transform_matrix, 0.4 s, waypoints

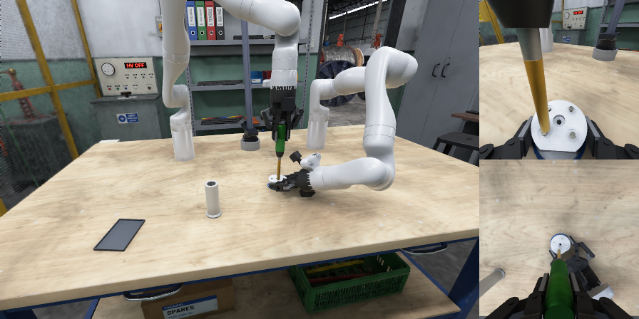R 417 16 202, 0 0 -100, 0 100 0, 29. L 404 25 18, -74 -53 -42, -58 81 0, 65. Camera 1072 -216 415, -91 13 -40, 16 99 -2
right matrix: -1.000 0.001 0.003 0.417 0.001 1.000 0.000 0.016 -0.003 0.000 -1.000 0.202; gripper: 0.029
left matrix: -0.341 -0.581 -0.739 0.404 -0.245 0.814 -0.527 0.025 0.908 0.002 -0.420 0.018; gripper: 0.065

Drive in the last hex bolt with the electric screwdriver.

right matrix: -1.000 0.000 0.001 0.387 0.000 1.000 -0.003 0.025 -0.001 -0.003 -1.000 0.208; gripper: 0.000
left matrix: -0.342 -0.584 -0.736 0.405 -0.249 0.812 -0.528 0.026 0.906 0.002 -0.423 0.017; gripper: 0.060
